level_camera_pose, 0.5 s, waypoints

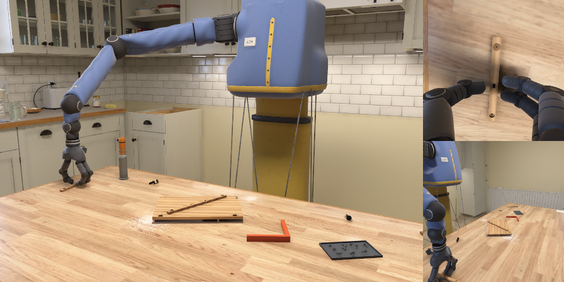R -614 514 1660, 0 100 0, 92 0 -39, 28, tips 0 -26 159, 15 25 160, -15 25 160. Base. Camera 523, 0 19 98, 100 0 0
R346629665500600500592500461028t500500500i500500500m500500500 B500500500

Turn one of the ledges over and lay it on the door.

R347629665500600500592500461014t500507500i500493500m500491500
